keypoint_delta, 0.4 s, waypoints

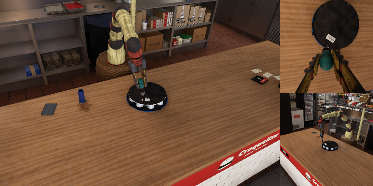R 32 758 1084, 18 98 10, 88 -20 43, 35. Base. Camera 988, 2 61 79, 100 -3 0

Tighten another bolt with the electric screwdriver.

R502501501531493515469507485 B500500500
